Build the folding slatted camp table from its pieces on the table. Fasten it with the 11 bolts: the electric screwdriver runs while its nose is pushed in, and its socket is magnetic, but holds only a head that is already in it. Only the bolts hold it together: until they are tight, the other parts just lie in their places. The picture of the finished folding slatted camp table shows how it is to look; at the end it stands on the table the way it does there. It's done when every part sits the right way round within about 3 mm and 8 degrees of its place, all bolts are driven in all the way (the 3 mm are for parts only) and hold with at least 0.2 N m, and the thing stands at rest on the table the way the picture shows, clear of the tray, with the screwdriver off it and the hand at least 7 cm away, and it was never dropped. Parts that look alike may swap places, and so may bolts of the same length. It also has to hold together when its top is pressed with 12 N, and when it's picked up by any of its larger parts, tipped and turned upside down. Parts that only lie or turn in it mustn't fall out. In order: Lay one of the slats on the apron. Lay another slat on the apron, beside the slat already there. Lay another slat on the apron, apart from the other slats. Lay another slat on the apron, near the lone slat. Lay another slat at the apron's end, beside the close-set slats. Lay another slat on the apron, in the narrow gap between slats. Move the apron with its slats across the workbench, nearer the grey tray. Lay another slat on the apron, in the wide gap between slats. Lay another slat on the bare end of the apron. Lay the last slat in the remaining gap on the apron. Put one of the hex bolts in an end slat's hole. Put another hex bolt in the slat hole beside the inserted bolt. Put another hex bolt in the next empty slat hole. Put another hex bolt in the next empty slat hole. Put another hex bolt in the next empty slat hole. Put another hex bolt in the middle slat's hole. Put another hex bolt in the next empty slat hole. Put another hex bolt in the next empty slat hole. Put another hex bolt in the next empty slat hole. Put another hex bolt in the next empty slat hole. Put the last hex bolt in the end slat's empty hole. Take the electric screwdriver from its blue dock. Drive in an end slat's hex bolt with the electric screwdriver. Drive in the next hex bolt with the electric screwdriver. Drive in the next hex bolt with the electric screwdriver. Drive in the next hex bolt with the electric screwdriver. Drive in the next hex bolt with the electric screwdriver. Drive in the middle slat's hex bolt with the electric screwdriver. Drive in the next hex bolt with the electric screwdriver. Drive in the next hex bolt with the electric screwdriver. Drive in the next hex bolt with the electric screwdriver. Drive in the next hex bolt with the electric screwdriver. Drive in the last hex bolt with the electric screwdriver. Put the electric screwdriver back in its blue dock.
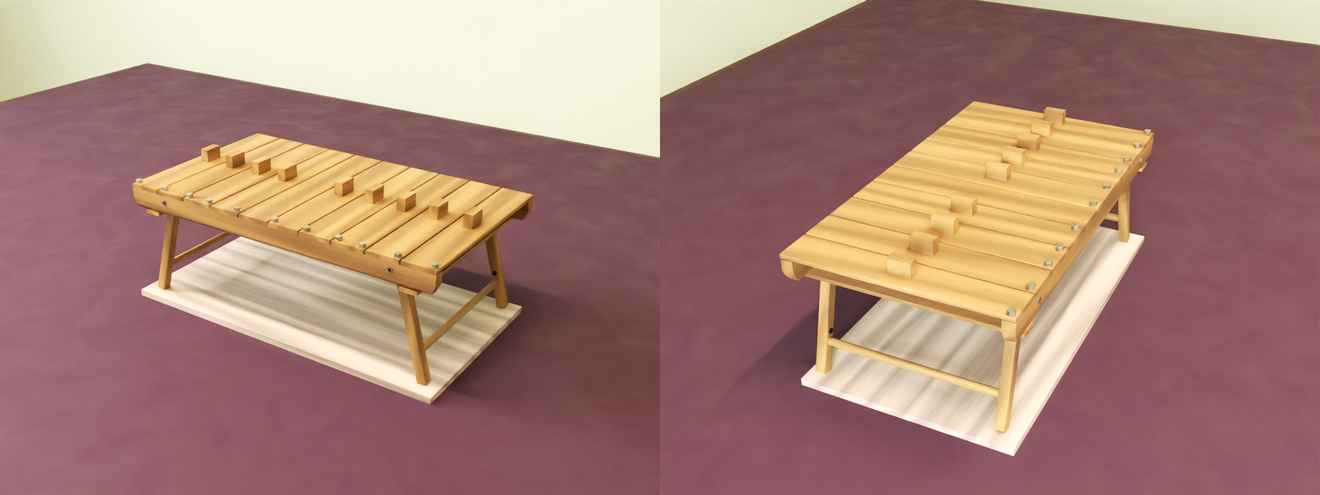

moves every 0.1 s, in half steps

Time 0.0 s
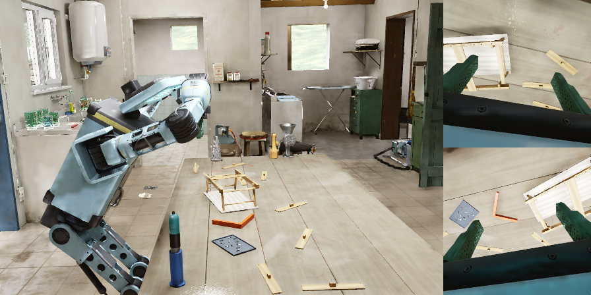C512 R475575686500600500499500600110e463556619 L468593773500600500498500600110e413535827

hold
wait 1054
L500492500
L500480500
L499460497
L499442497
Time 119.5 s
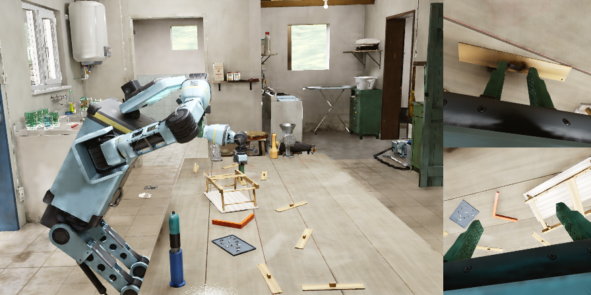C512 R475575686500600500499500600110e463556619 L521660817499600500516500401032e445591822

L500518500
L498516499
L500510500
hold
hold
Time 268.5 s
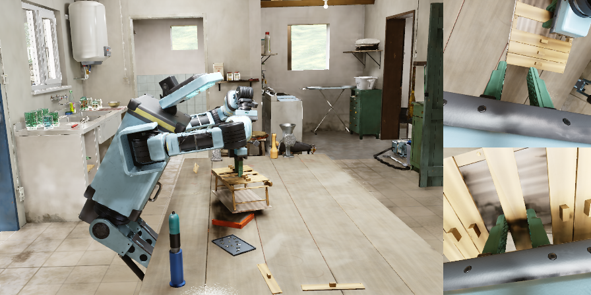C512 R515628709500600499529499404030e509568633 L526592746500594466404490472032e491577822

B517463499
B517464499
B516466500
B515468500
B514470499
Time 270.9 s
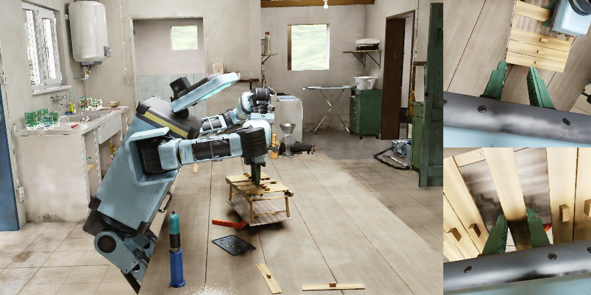C512 R531628675500600499529499404030e523568599 L541592713500594466404490473032e506577789

R535496474500506500500
R551496463500510500500
R563498457500512500500
R564498455498512499500
R565498453498512499500
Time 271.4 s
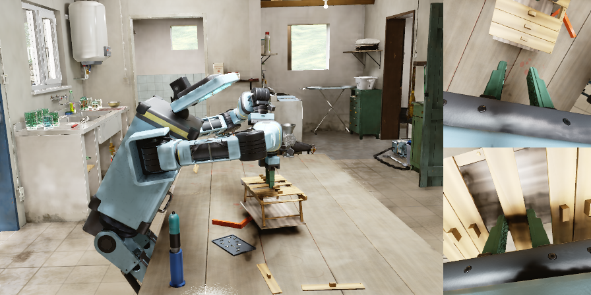C512 R547627664500600499520499402030e522570592 L541592713500594466404490473032e506577789

R566496452500512500500
R566498454500512500500
R566500454500512500500
R566502456498512499500
R566500456499512497500
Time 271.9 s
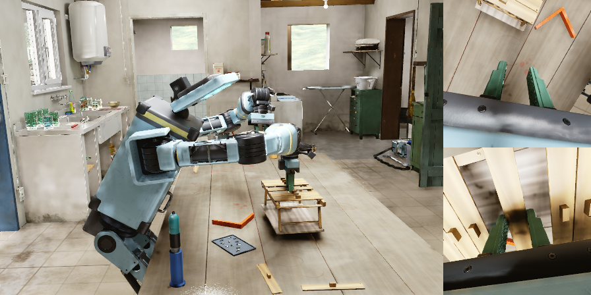C512 R563628652500600499509499400030e521572588 L541592713500594466404490473032e506577789

R566496456501510498500
R568496455500510500500
R556504463498510499500
R536516475498508499500
R518524486
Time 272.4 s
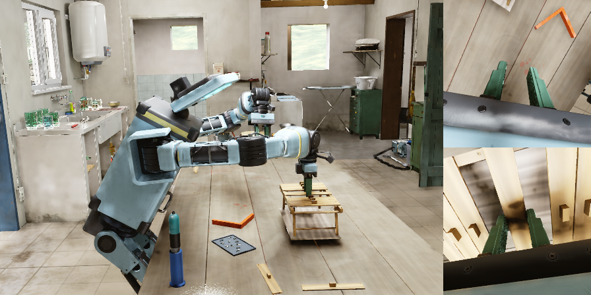C512 R579631641500600499500499400030e522574590 L541592713500594466404490473032e506577789

R505530494
R501528498
R499520502
R499510502
R497506501
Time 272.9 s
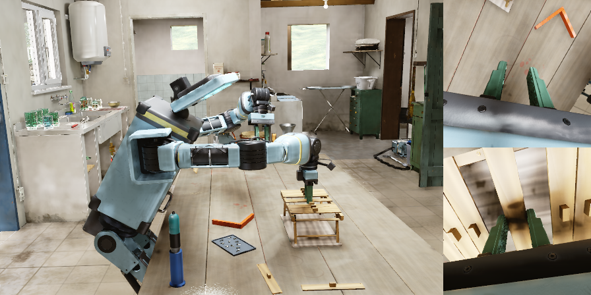C512 R579637641500600499500499400030e522577590 L541592713500594466404490473032e506577789

R498504499
R500504500
R500502500
hold
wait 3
R500502500500500500515
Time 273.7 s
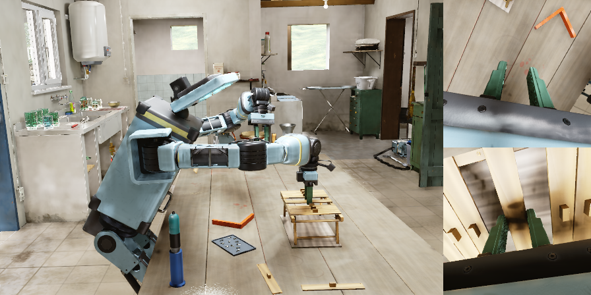C512 R579638641500600499500499400030e522578590 L541592713500594466404490473032e506577789

hold
hold
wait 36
R500498500
R500490500
R502476501
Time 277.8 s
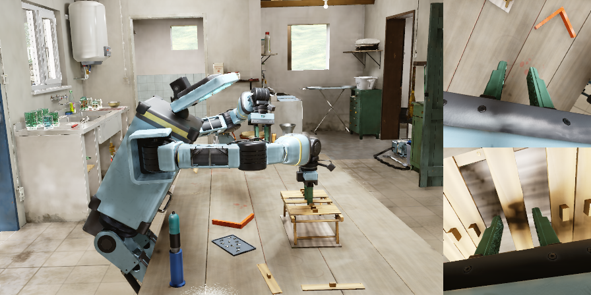C512 R579637641500600499500499400045e522577590 L541592713500594466404490473032e506577789

R502458501
R499446502500500500490e499466502
R500454500 Le500500500
R498470499
hold
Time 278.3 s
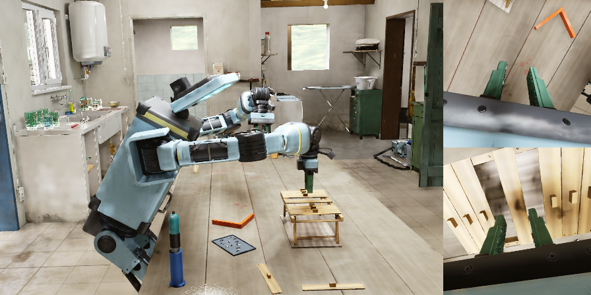C512 R579626641500600499500499400035e522570590 L541592713500594466404490473032e506577789

hold
R502500501
hold
hold
B500497500
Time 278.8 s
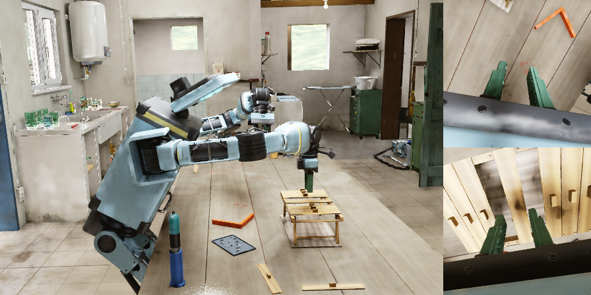C512 R579625641500600499500499400035e522570591 L541592713500594466404490473032e506577789

B500490500
B501482500
B501476500
B501474500
B501476500
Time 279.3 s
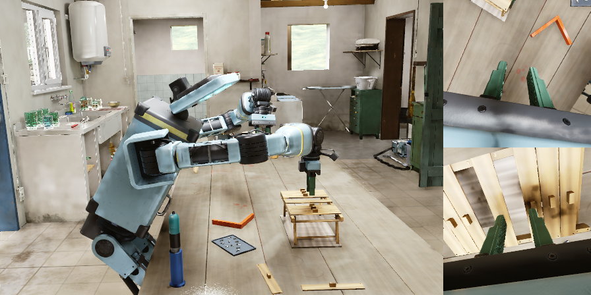C512 R580625633500600499500499400035e522570581 L542592705500594466404490473032e507577780

B501482500
B500492500
hold
hold
hold
